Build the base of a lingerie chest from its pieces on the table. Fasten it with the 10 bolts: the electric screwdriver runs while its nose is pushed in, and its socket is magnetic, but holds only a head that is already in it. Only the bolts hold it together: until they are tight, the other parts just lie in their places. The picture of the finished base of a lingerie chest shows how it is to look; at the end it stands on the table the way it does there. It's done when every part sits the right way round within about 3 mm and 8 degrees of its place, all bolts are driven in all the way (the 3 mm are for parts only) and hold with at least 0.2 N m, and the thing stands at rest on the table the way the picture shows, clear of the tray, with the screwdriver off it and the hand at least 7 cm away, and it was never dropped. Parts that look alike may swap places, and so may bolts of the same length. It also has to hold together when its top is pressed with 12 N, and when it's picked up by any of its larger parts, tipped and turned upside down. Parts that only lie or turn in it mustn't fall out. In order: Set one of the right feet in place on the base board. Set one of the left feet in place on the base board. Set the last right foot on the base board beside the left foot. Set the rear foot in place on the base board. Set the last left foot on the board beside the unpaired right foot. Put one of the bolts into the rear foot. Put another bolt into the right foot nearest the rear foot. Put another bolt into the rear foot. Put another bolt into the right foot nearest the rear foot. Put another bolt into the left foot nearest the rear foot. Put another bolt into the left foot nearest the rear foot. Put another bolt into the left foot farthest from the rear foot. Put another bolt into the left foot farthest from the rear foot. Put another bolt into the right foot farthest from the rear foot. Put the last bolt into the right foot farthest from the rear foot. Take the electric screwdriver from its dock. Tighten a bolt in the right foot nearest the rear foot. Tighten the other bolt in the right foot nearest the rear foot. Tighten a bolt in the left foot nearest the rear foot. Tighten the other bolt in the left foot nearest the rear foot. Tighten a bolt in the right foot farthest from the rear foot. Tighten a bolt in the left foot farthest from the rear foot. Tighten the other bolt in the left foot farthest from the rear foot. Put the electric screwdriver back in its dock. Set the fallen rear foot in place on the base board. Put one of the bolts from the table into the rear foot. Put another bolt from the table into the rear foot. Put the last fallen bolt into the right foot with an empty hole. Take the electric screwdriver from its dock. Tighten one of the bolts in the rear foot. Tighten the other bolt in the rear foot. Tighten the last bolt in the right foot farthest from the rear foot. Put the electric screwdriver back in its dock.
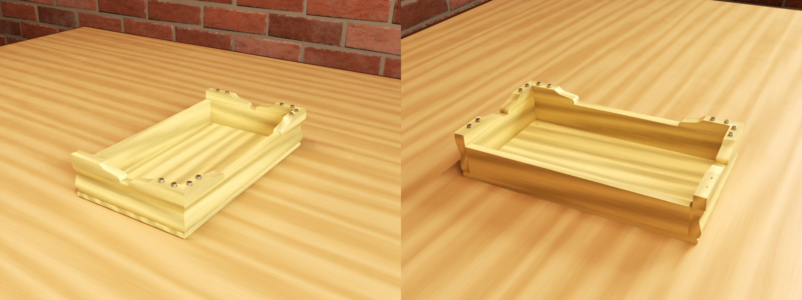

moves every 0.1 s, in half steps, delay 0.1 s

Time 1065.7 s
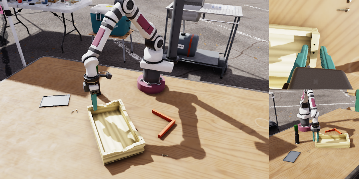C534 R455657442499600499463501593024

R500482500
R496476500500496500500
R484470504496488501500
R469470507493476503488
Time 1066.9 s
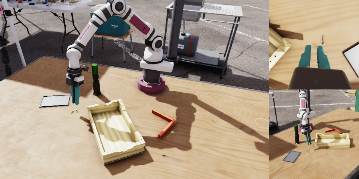C534 R430655446494598479412505547012

R485534501495482508500
R494522500498492505500
R500510500
hold
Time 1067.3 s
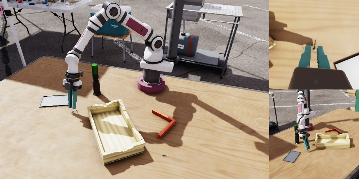C534 R426662447491596474406500533012

hold
hold
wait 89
R498506501
R496512501500498500500
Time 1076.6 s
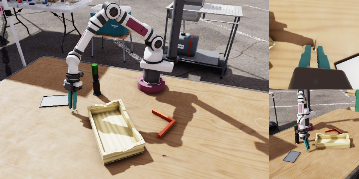C534 R426663447491596474406500533012

R496520501
R497522503500498500500
R499520503
R500514500
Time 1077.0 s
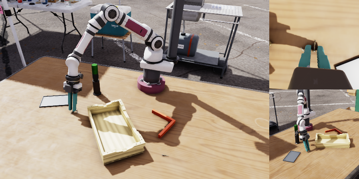C534 R425666447491596474405500532012

R500508500
hold
hold
R500502500500500500495
